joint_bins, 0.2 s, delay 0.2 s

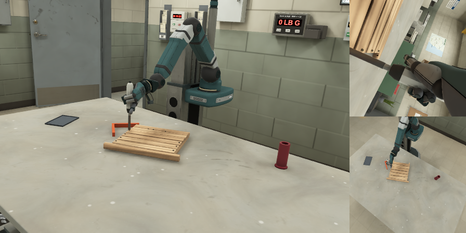R joints 91 36 105 -39 -73, 24 -703 159, -58 -74 -34, 76 -65 11, 0, tips 65 96 79, 21 32 68, 4 34 59. Torso joints 508. Base. Camera 977 -1580 501, -57 77 -29, 79 60 6

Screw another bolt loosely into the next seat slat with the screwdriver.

128 129 128 127 128 0 128 128 128 128 128 128 128 128 128 128 128 128 128
